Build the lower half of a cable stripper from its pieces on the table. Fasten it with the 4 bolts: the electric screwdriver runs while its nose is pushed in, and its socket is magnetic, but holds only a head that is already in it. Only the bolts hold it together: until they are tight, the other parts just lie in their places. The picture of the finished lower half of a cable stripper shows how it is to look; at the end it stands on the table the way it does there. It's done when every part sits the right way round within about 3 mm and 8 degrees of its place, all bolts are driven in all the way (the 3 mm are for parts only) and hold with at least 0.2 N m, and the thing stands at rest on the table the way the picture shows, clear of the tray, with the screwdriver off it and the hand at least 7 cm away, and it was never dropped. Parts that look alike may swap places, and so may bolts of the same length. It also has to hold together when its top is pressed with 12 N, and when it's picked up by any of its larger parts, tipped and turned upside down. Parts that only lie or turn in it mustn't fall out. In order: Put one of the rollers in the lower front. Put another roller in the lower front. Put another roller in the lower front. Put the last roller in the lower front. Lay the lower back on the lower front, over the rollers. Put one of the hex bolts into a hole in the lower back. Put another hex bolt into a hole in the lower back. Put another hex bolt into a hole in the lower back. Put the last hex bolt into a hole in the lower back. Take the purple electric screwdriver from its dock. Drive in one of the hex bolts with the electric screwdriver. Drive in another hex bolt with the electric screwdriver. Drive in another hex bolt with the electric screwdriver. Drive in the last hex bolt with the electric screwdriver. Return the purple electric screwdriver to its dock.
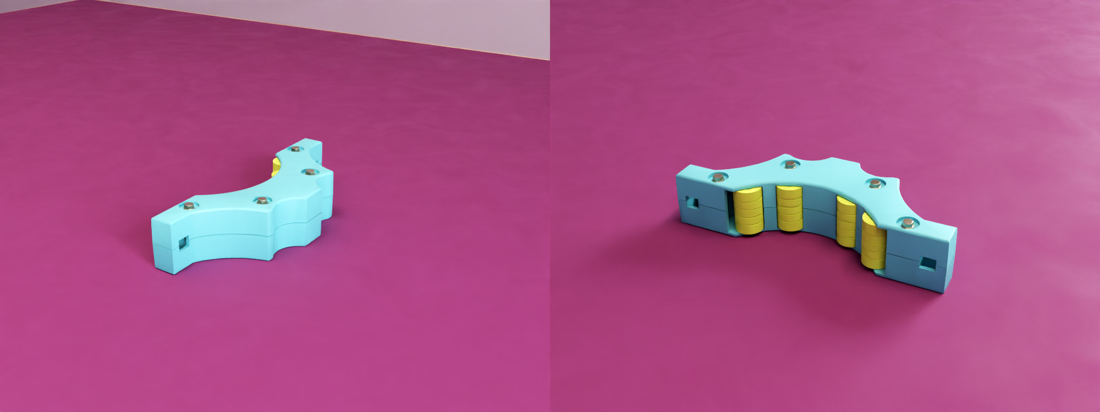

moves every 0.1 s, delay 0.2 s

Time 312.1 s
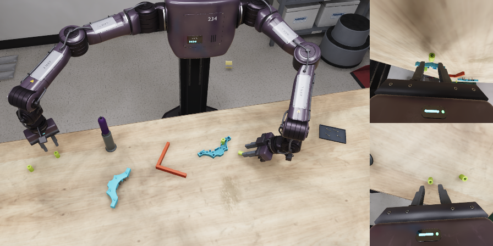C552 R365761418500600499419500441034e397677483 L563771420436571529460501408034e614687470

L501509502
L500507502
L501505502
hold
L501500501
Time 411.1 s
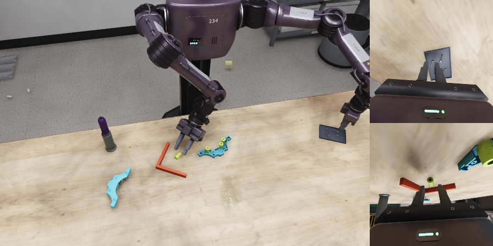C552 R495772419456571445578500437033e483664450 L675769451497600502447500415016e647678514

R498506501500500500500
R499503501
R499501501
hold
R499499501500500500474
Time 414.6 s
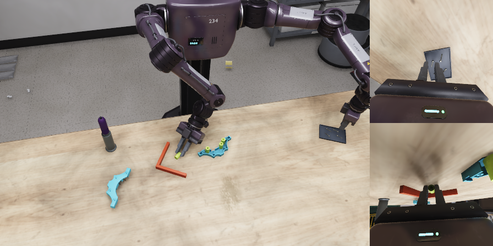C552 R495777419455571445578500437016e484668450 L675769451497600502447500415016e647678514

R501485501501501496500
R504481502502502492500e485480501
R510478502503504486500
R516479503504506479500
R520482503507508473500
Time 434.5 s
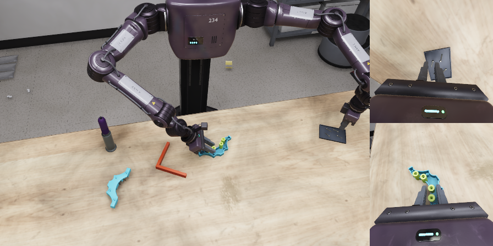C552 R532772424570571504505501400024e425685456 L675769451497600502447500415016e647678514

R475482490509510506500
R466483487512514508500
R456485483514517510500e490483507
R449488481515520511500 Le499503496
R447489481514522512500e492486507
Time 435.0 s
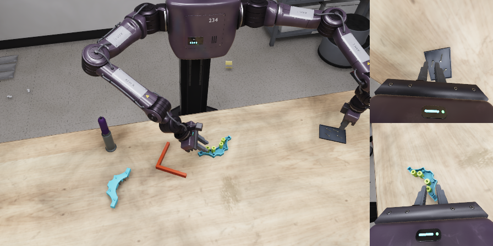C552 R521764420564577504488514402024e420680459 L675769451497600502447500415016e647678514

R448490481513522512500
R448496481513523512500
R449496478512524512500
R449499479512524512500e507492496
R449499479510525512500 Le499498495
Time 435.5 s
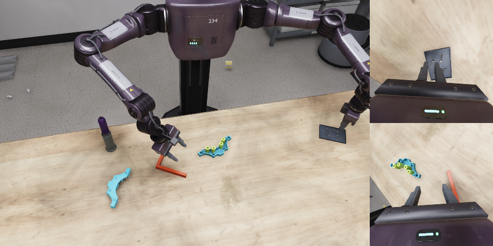C552 R494758408547588502446531421056e415673463 L675769451497600502447500415016e647679514

R448498481509525512500e508494495
R448499482508525512500 Le499497495
R447503482507526512500e510501492
R447502479504526512500
R447509480504526512500
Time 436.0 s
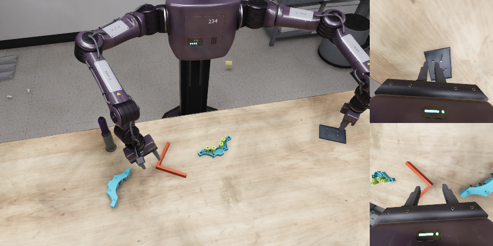C552 R466758397527596502411526462056e417668462 L675770451497600502447500415016e647679514

R451508479503526511500
R456509483502523511500
R462507488501519509500
R473505492500514506500
R482504495499509504500
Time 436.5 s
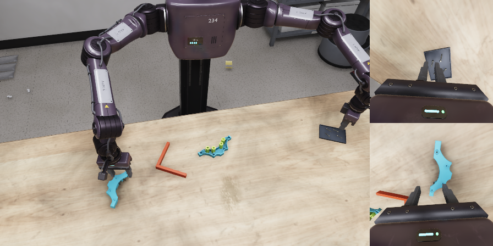C552 R439762385507600501401507510056e425672456 L675769451497600502447500415016e647679514

R491501497499504503500
R497500500
R500500502500500500500
R500500502
hold
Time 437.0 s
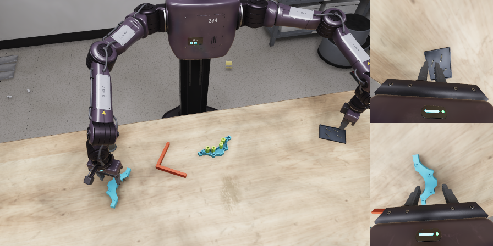C552 R430763382500600500403500526056e428674454 L675769451497600502447500415016e647679514

hold
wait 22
R500501502
R499504502
R499508502
R500510501
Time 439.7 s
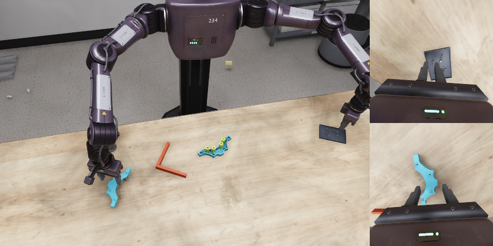C552 R431764382500600500403500525056e428674454 L675769451497600502447500415016e647679514

R500512501
R500513501500501500500
R499512501500501500490
R499509502
R499505503
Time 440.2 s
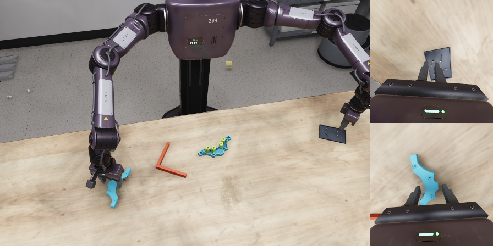C552 R431770382500600500404500526056e430678453 L675769451497600502447500415016e647679514

R499503502
R500503501
hold
R500500502
R499499502499500500460
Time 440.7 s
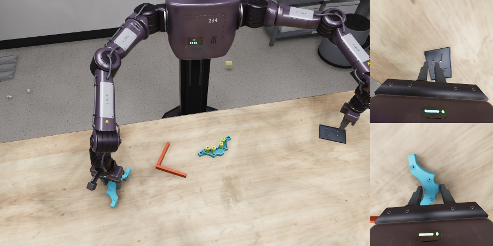C552 R431773382500600500404500526046e431680453 L675769451497600502447500415016e647679514

R499499502499500500460
R499499502500500500490
R499499502500500500490
R499500502500500500490
hold
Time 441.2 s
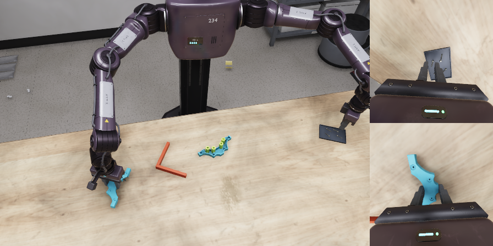C552 R431773382500600500403500526037e430680453 L675769451497600502447500415016e647679514

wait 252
R500498502
R499495501
R499490501e504493498
R502483503500498500500
R508478505500495500500
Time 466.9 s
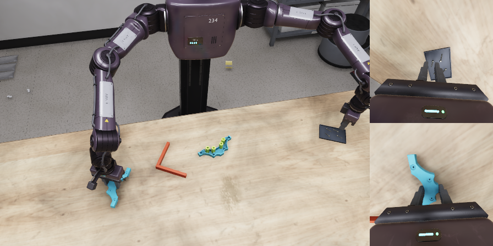C552 R431772382500600500403500526037e430679453 L675769451497600502447500415016e647679514

R516478508500489500500
R525480512500483500500
R535482516500478500500
R541484519501473499500
R544485520501471499500e505485501
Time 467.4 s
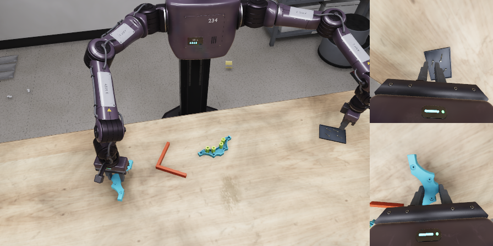C552 R438762384500600500401500510037e426671455 L675769451497600502447500415016e647679514

R544487520500471500500 Le499498495
R544490520500470500500
R544493519500469499500
R545496520501469500500
R547496520500470500500
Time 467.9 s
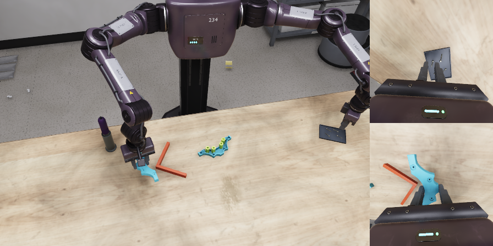C552 R462755395500600500410500457037e427662457 L675769451497600502447500415016e647678514

R547497521500470500500
R546498522500469499500
R546499523500469499500
R545500523500469500500e529494494
R544501522500469500500 Le499500496
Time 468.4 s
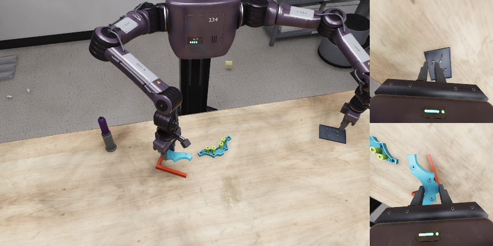C552 R488754406500600500449500414037e436659454 L675769451497600502447500415016e647678514

R544503520501470500500
R546506518500470499500
R546510517500470499500
R544508516500471500500
R541507517500473500500
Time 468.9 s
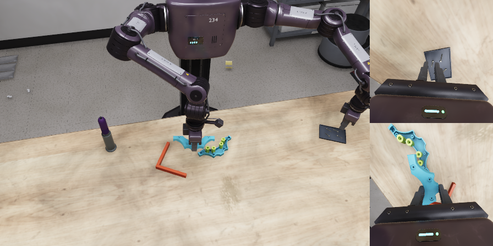C552 R513755417500600500506500400037e452656450 L675769451497600502447500415016e647678514

R534508515500478499500
R525510512500483499500e526504502
R515510508500490499500
R507507504499495500500
R502504502
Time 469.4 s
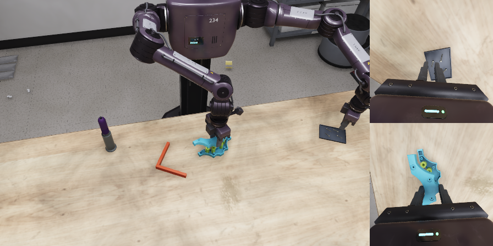C552 R534761425500600500550500413037e470658450 L675769451497600502447500415016e647679514

R500502501
hold
hold
hold
hold
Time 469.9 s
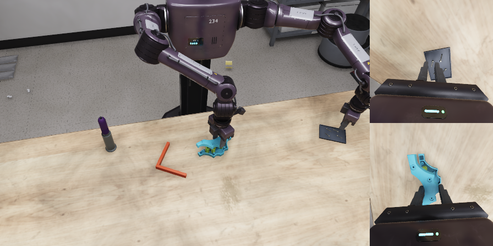C552 R536763426500600500554500416037e473659450 L675769451497600502447500415016e647679514

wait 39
R499500500
R500500499
R502500498501500500500
R503500497
R502499497
R502499498500499500500
R501500499
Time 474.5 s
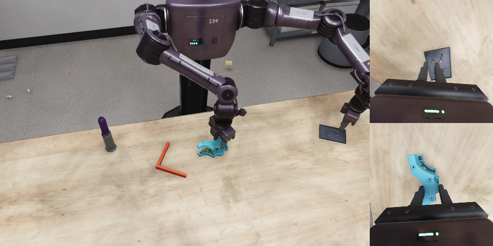C552 R537764425500600501554501416037e474660450 L675769451497600502447500415016e647679514

R500502500
R499503501
R499503501
R499503501
R499503501
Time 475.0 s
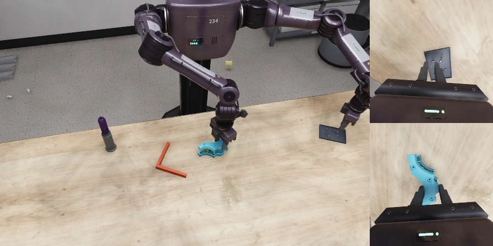C552 R538765424500600501554501416037e476661450 L675769451497600502447500415016e647679514

R499503501
R500502501
R500501502
R500501502
hold
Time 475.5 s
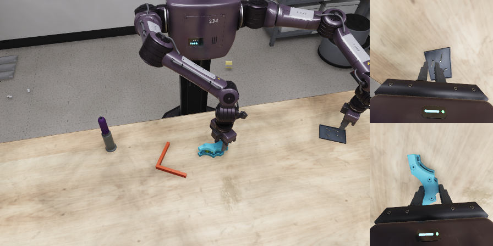C552 R538767424500600501554501416037e476662450 L675769451497600502447500415016e647679514

R499500499
R498500498
R497501500
R497501502
R498501503500500499500
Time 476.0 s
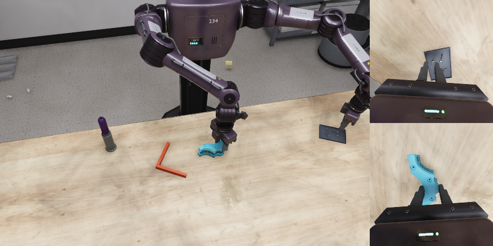C552 R538767423499600501554501416037e477662450 L675769451497600502447500415016e647679514

hold
R501500501
R501501501
R499503501
R498504501
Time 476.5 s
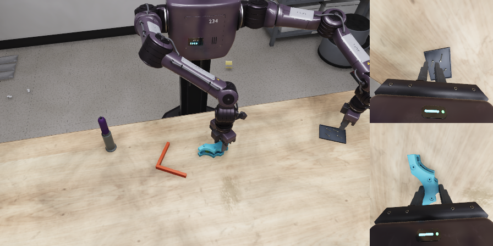C552 R538767424500600501554501416037e476662449 L675769451497600502447500415016e647679514

R498505501
R498505501
R499505501
R499504501
R499503501
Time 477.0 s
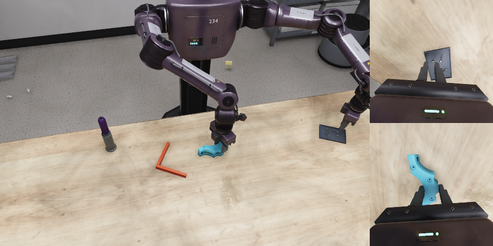C552 R538770424500600501554501416037e476664449 L675769451497600502447500415016e647679514

R498502501
hold
R498501501
R499501501
R499501501
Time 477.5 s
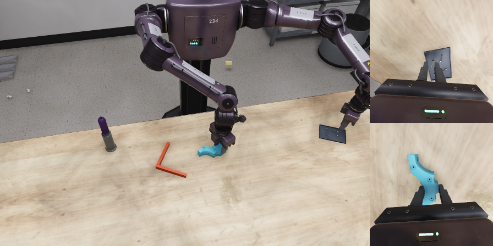C552 R538772424500600501554501416037e477665449 L675769451497600502447500415016e647679514

R500502501
hold
hold
hold
hold
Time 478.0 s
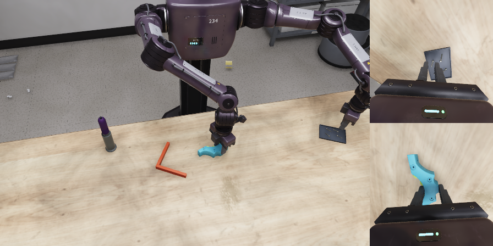C552 R538772424500600500554501416037e477666449 L675769451497600502447500415016e647679514

hold
hold
hold
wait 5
R499502501501499499500
R499502502501496499500
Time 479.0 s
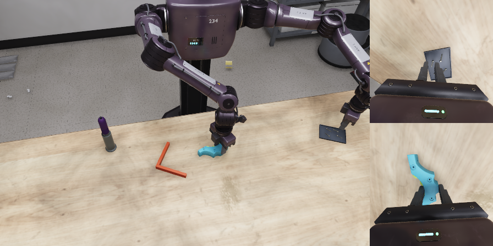C552 R538772424500600501554501416037e477666449 L675769451497600502447500415016e647679514

R499502502500491500500
R499502501500484500500
R498502501500479499500e506494502
R499502501500474499500
R500502501500472500500
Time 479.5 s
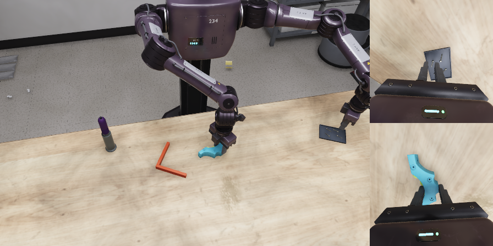C552 R538772424499600501565501424037e478665449 L675769451497600502447500415016e647679514

R500501501500475499500e503503501
R499501501500480500500 Le499499496
R499501500500485500500
R499501500500491499500
R499501500500496499500
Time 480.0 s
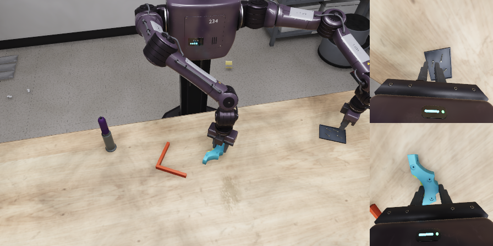C552 R538772424499600501591501459037e480662450 L675769451497600502448500415016e647679514

R500502500500498500514
R500502500500499500511
hold
hold
R499500501
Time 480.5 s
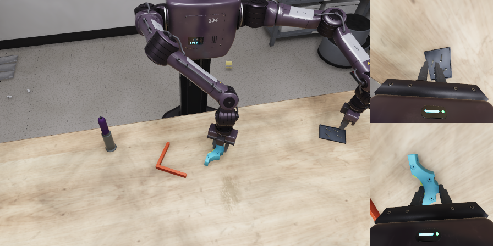C552 R538772424499600501595502467037e481661451 L675769451497600502447500415016e647678514

hold
hold
hold
hold
hold
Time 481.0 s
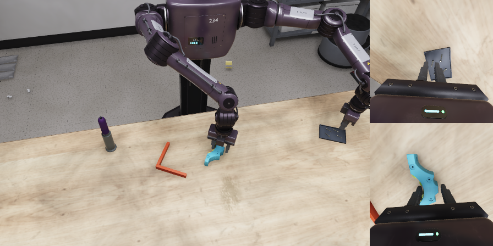C552 R538773424499600501595501468048e481661450 L675769451497600502447500415016e647678514

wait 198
R498495500 L498499500500501500500
R497491500499501500500 L498499500500503500500
R491486498499504499500 L498499500500504500500
R485481496500507499514 L497498500500504500500
R475477492500512499500 L497498500500503500500
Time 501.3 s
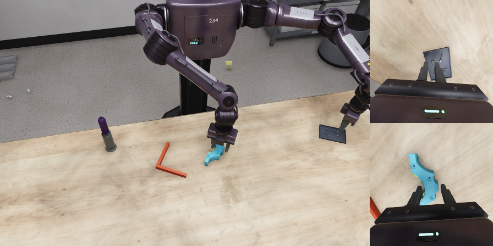C552 R537771424499600501594501467048e480660451 L675769451497600502445500416016e647678514

R467475488499516498500 L497498500500502500500
R461476486499519498500
R458478486500520498500 L498499501500501500500
R457478486500521498500 L499499501
R456477485500521498500
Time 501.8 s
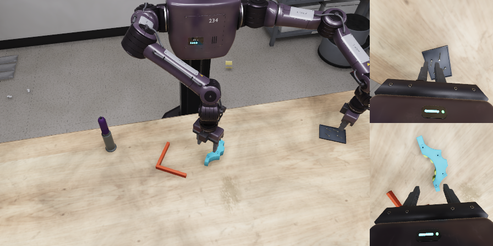C552 R521758417503600499581498442062e463653450 L674769450497600503442500419016e646678513

R457477485500521497500
R457477485500521497500
R455477485501521498500e471494513
R454478486501521498500
R454477485501521498500
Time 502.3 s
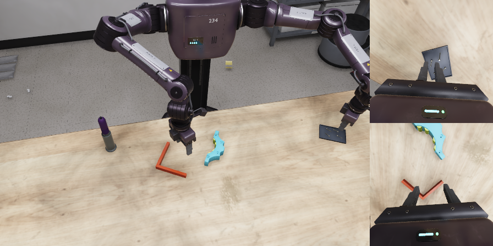C552 R498746408507600497551494414062e441650455 L674769450497600503441500419016e646678513

R455477485501521497500
R456476486501521497500
R455475487501521497500e485496512
R456476487501521497500
R457476487501521497500
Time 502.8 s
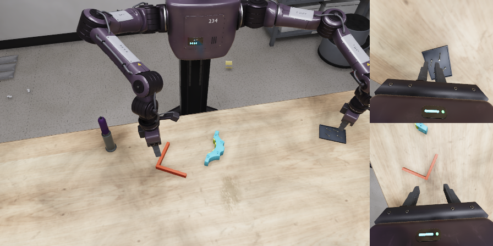C552 R474733399511599496513494401062e426648463 L674769450497600503441500419016e646678513

R456476488502521497500
R456476488502520497500
R461478489502518497500
R469482490502515498500
R478488492501511499500e509496496
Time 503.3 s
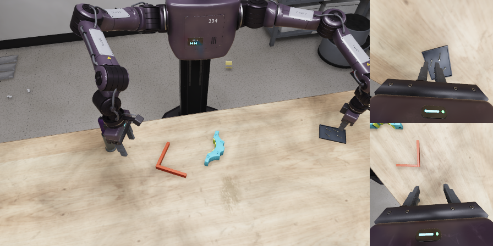C552 R450720392516599494474498404062e419647469 L674769450497600503441500419016e646679513

R486493495500507499500
R492496498500503500500
hold
hold
hold
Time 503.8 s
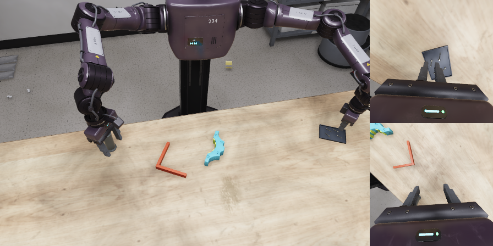C552 R441715388516598493460500409062e421646468 L674769450497600503441500419016e646679513

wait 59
L499499501499500500495
L500501500
L500503500500501500500
L499506500500502500505
L499510500500503499500
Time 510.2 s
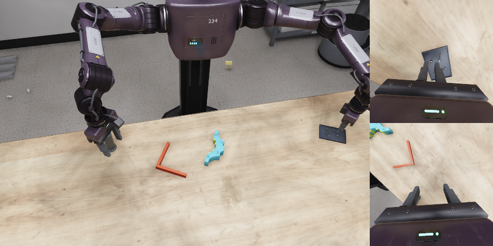C552 R441715388516598493460500408062e421646468 L674770450497600502441500419011e646679513

L500511500500503499500
L501510499500503500500
L500509500
L499507501
L499505502
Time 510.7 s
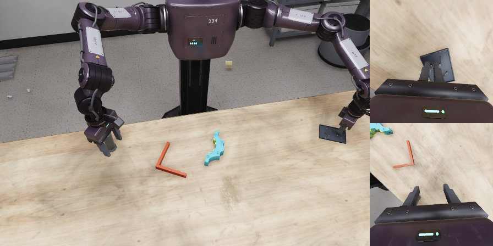C552 R441715388516598493460500408062e421646468 L675776450497600503437500422011e646680510

L499503502
L499501501
L499500500
L499500500499500500489
hold
hold
